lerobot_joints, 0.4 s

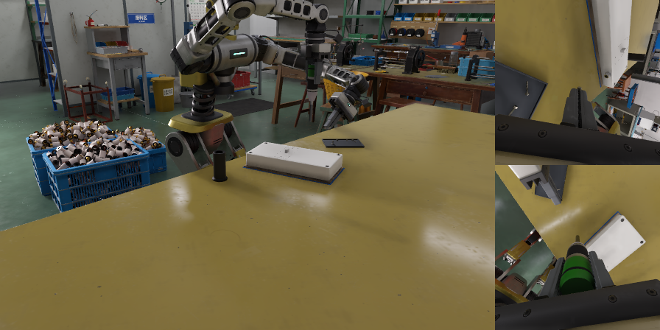R joints 128 11 -112 88 -52 80 6, 419 -4 274, 0 0 -100, 87 -49 0, 37. L joints 66 44 -76 83 -59 74 -4, 443 111 88, -26 -70 -67, -42 -54 73, 2. Torso joints 350. Base. Camera 976 -1280 490, -51 78 -36, 84 54 0
{"right_j1.pos": 128.0, "right_j2.pos": 10.7, "right_j3.pos": -112.4, "right_j4.pos": 87.8, "right_j5.pos": -51.7, "right_j6.pos": 80.1, "right_j7.pos": 5.9, "right_grip.pos": 33, "left_j1.pos": 66.1, "left_j2.pos": 44.4, "left_j3.pos": -75.8, "left_j4.pos": 83.5, "left_j5.pos": -58.7, "left_j6.pos": 74.0, "left_j7.pos": -4.0, "left_grip.pos": 2, "t1.pos": 350.4, "forward.pos": 0.0, "left.pos": 0.0, "turn_left.pos": 0.0}

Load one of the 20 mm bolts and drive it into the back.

{"right_j1.pos": 128.1, "right_j2.pos": 10.8, "right_j3.pos": -112.3, "right_j4.pos": 87.9, "right_j5.pos": -51.7, "right_j6.pos": 80.2, "right_j7.pos": 6.0, "right_grip.pos": 24, "left_j1.pos": 55.6, "left_j2.pos": 44.9, "left_j3.pos": -68.8, "left_j4.pos": 86.5, "left_j5.pos": -50.7, "left_j6.pos": 67.0, "left_j7.pos": -34.3, "left_grip.pos": 0, "t1.pos": 350.0, "forward.pos": 0.0, "left.pos": 0.0, "turn_left.pos": 0.0}
